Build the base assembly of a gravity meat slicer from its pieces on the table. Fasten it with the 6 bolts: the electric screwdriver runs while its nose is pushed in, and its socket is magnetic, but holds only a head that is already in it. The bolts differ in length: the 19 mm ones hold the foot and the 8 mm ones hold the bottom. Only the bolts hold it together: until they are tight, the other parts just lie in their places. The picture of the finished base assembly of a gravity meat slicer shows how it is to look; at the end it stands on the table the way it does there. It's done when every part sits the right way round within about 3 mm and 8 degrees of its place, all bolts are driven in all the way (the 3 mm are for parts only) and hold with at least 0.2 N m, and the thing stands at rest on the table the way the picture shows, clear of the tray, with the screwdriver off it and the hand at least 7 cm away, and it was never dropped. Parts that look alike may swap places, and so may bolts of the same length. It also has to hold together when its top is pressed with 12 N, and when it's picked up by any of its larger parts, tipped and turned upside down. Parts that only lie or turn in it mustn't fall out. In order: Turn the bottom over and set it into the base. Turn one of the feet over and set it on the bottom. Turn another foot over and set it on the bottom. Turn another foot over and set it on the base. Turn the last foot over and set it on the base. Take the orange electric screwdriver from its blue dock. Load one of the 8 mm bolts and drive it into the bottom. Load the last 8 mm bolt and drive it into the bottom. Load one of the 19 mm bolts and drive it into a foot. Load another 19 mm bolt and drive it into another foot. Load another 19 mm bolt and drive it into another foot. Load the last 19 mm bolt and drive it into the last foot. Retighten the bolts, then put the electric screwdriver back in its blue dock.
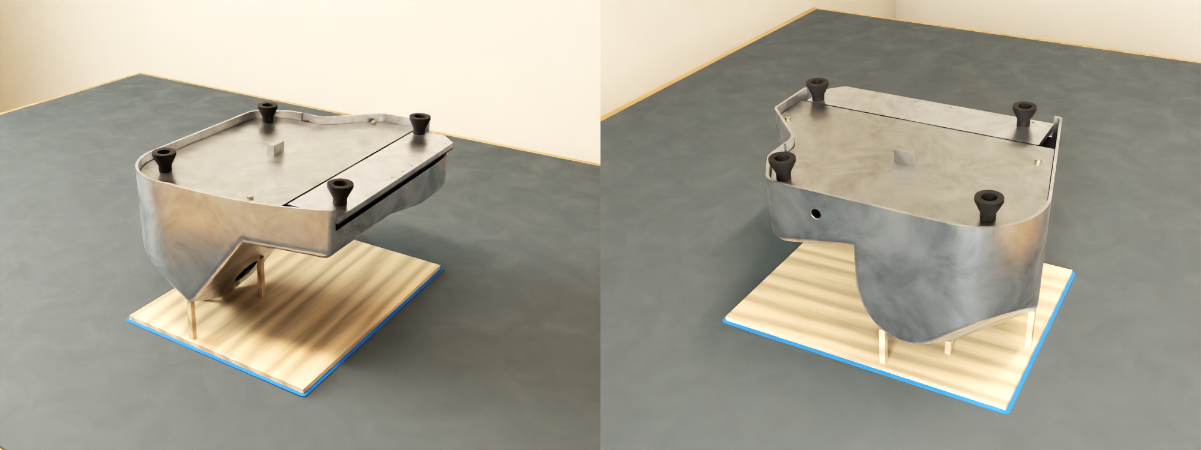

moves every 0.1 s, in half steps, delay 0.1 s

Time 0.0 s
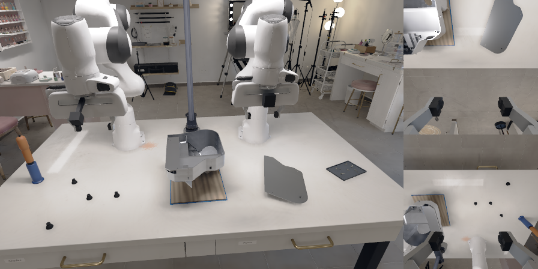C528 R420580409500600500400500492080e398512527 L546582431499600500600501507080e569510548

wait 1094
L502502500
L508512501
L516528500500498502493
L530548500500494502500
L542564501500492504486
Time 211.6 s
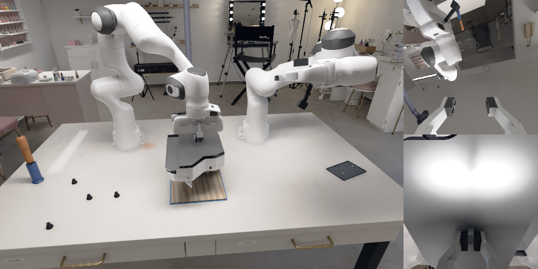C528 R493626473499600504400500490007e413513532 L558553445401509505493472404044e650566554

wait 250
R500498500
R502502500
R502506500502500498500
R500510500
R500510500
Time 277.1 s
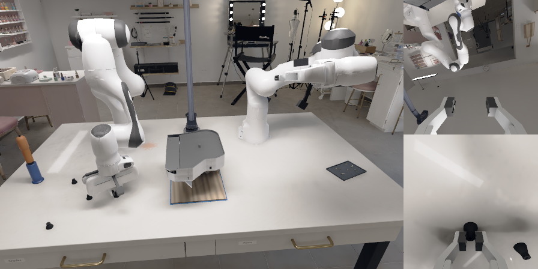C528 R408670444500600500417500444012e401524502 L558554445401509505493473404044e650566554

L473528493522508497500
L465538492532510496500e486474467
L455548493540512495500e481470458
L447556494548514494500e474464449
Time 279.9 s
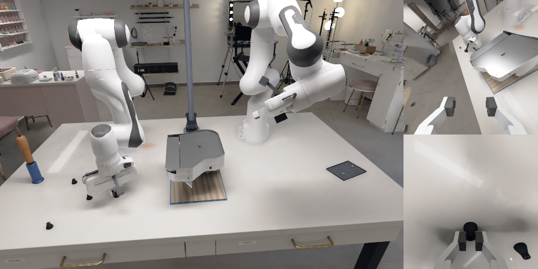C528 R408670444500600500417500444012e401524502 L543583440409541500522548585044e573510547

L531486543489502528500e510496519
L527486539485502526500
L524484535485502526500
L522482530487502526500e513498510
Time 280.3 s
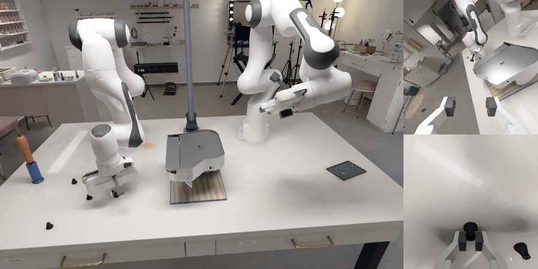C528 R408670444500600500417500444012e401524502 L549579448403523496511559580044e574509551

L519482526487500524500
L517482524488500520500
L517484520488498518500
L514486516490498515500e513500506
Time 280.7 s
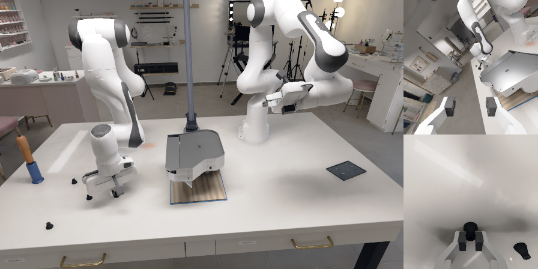C528 R408670444500600500417500444012e401524502 L553575454400507494500568574044e575509554

L512488513494498513500
L507492511495500509500
L505494507497500506500
hold
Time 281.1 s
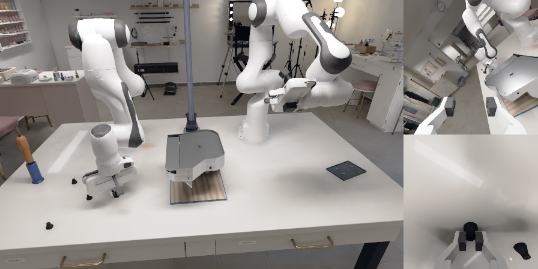C528 R408670444500600500417500444012e401524502 L555574456400500493495571571044e577509555

hold
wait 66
R500498500 L498502500498500500500
R500484500 L488506499492500499500
R500470500 L474512499486500500500
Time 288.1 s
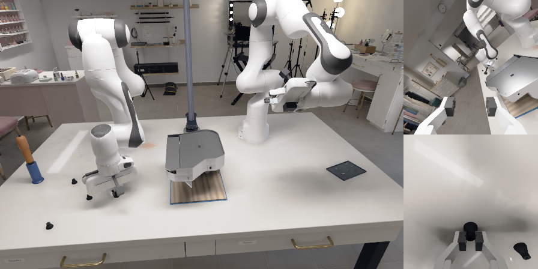C528 R408669444500600500417500444012e401523503 L554574456400499493494571570044e577509555

R502454502500502498500 L453520498476500499500
R506444503501506492500 L437530496468500498500
R516428502502516482500 L425536495461500497500
R526418501505524471500 L419540494457500497500
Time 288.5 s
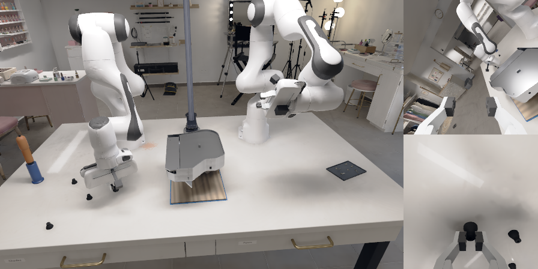C528 R409659444504600500415503447012e398517514 L543579455400499493496584554044e575509553

R532410500508530465500 L415540494455498495500
R539406503511532460500 L413540495455498495500
R545404505515532458500 L409542495455498497500
R553404504517532456500 L409542497457498497500
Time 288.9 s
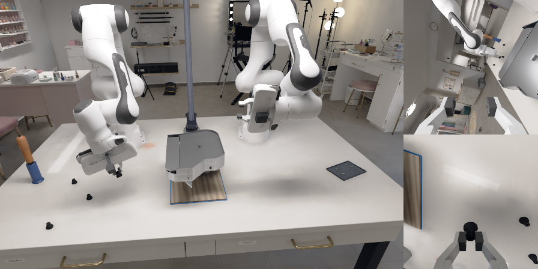C528 R415642445526596501410525465012e397512527 L527586454400499494498596526044e574509549

R561412503521532455500 L417532498467498496500
R571422503523530455500 L431520498477498497500
R583432506525528457500 L449510498
R592440507525526457500 L468504498
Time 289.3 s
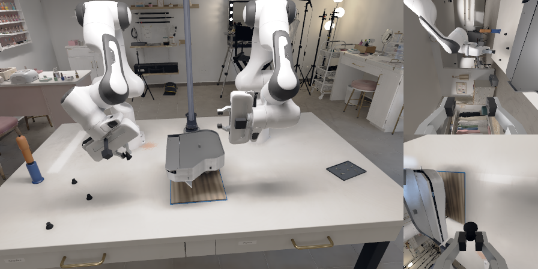C528 R430622446559581504419559495012e397509539 L508593453400499494499600499044e570511543

R597450506527524458500 L484500498500500500500
R599456504529522458500 L494498499500500500500
R599460506529520458500
R598460508531518458500
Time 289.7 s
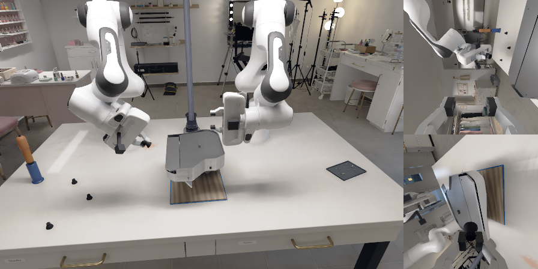C528 R451611448581559506442578523012e398509538 L505593453400499493499600499044e570511542

R598460510533516460500
R598458508533514460500
R600458508533512460500
R597458506534508462500
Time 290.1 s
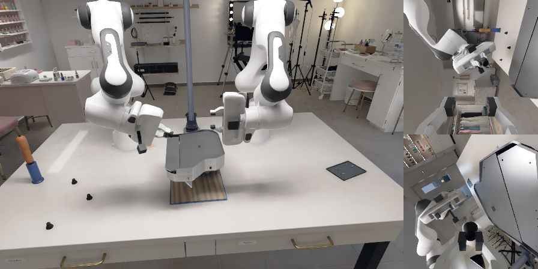C528 R472602450595531507469582548012e400510534 L505593453400500493500600499044e570511542

R589462505532506464500
R575470505528504468500
R555478503523502475500
R534486502514502484500
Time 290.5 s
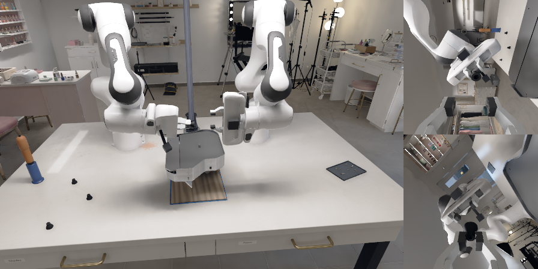C528 R490595451600506507490574567012e403512528 L505593453400500493500600499044e570511542

R518494502507500491500
hold
hold
hold
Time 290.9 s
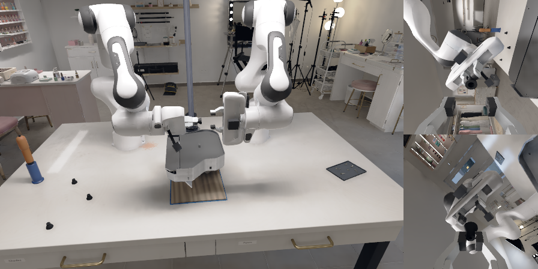C528 R493594452600500508495571570012e403512527 L505593453400500493500600499044e570511542

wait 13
L500500500500500500497
L492500499
L479500496500500500504
L467500496
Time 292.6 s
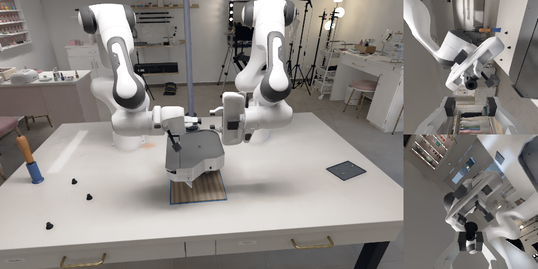C528 R493594452600500507495571570012e403512527 L503593452400499494499600499038e569511542

L463502496
L466502498
L472500499
L482498498
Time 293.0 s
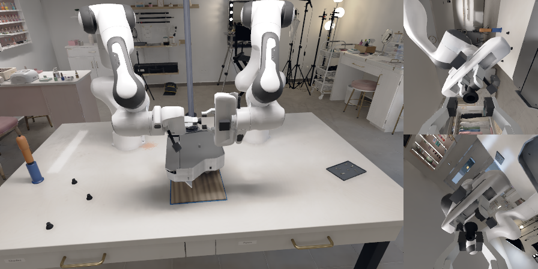C528 R493594452600500507495571570012e403512527 L496593451400499493499600500038e568512540

L492500501
hold
L500500500500500500462
hold
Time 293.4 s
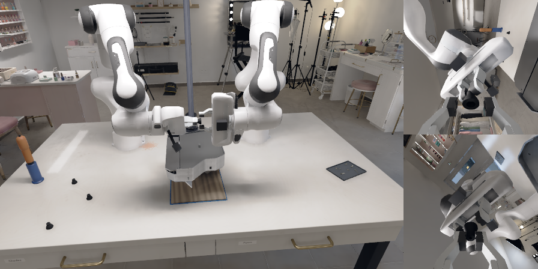C528 R493594452600500507495571570012e403512527 L495593452400499493499600499038e568512540

hold
hold
R500500500
hold
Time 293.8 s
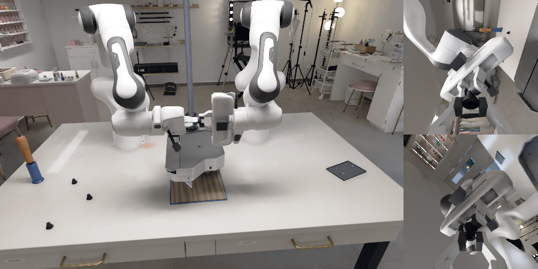C528 R493594452600500507495571570012e403512527 L495593451400499493500600499022e568512540

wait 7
R500500500500500500518
hold
hold
hold
hold
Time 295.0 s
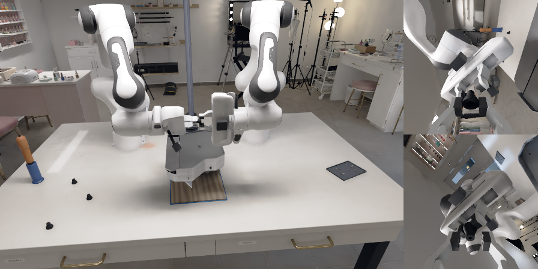C528 R493594452600500507495571570030e403512527 L495593451400499493500600499022e568512540

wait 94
R490500499 L510500501
R476500499 L524500501
R455504497497500504500 L536502502498500496500
R441510497493500509504 L542508501493500489500
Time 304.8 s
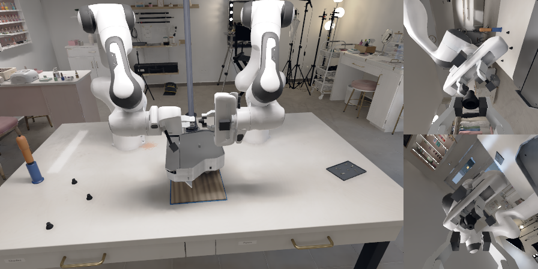C528 R488594451600502507494572569030e402512528 L499594452400500493501600499022e568511541

R427522493484500516500 L536516500485502476500
R418538492473496527500 L522524501477504458500
R416548492468494534500 L510530503471508447500
R415550494468494536500 L506532501469510441500
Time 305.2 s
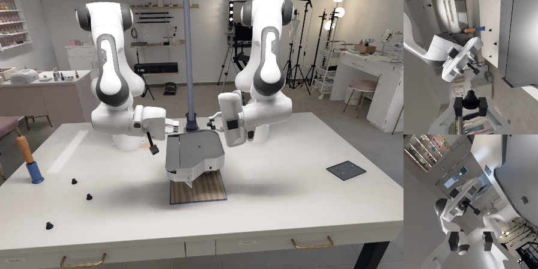C528 R471601450598520507479580556034e399510532 L505599452404526494527595483022e568510547

R415552494468490536500 L506534501469514441500
R417550494468488538500 L508532501471518441500
R419550494468486538500 L508532501472520439500
R416548490468486538505 L510532499474524439500
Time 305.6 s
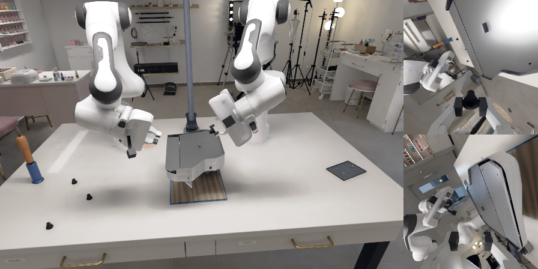C528 R455611449590544507457583536034e397510534 L507605452419559496556574462022e567509551

R414552490470484538500 L510532499477528440500
R414556492472480538500 L510532499479530442500
R410558493475478539500 L508530501483532442500
R410554493477478539500 L510530503487534443500
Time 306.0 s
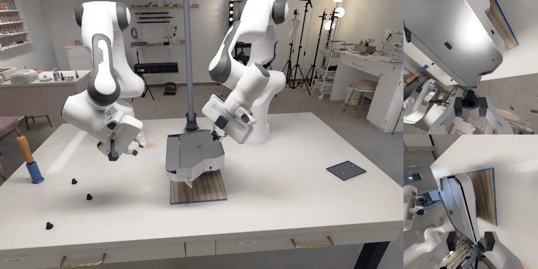C528 R434623447571570505430571508039e396510534 L510613452456590498570533437022e564509551

R410552493477478539500 L510530503491534445500
R410554493479476539500 L510530503495534446500
R412554491481474539500 L508532503499528456500
R412552491483472538504 L506534501498520470500
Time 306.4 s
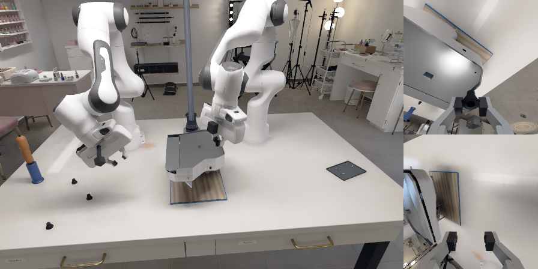C528 R415634445549587503414549484039e395511530 L512619453493600500560504420022e563511546

R412552491484472538500 L504536500500512484500
R410552493486470538500 L500534500
R410552491489470540500 L500524500
R410552489491470539500 L500512500
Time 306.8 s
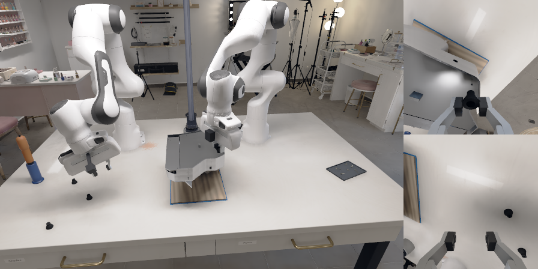C528 R398644443526596502411525463043e393512525 L513626453500600501556500417022e563512541

R418550490492472535500 L500502500
R431544492494476531500
R455538495497484523500
R480534498499492510503
